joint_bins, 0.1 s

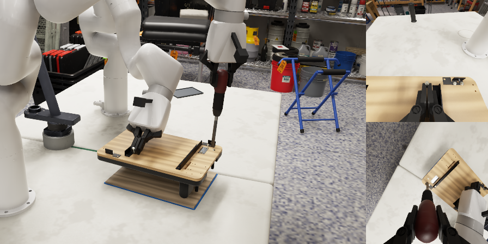R joints 14 21 25 79 -9 84 95, 529 -18 308, -2 -3 -100, -83 -56 3, 34. L joints 102 19 -54 132 102 48 -128, 335 -135 124, -10 -77 -62, -99 13 0, 2. Camera 670 -1010 610, -22 89 -40, 96 26 5

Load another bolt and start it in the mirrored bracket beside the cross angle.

128 128 128 128 127 128 129 140 128 128 128 128 128 128 128 0
